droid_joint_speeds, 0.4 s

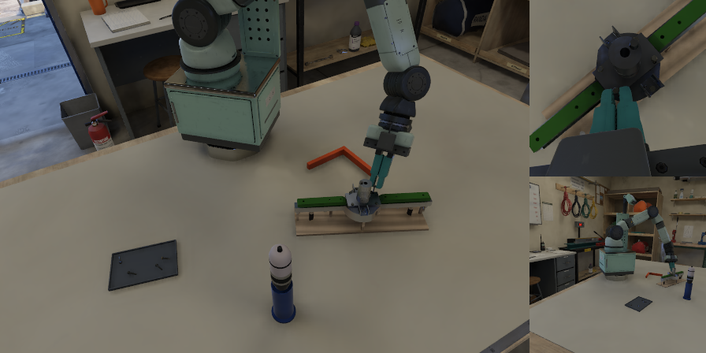R joints -94 56 -14 99 -38 36 131, 175 439 93, 54 -10 -84, -19 -98 0, 6. Camera 799 422 670, -68 -28 -68, -32 94 -7

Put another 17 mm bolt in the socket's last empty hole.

[0.00, 0.02, 0.00, -0.01, 0.00, -0.01, 0.01, 1.00]
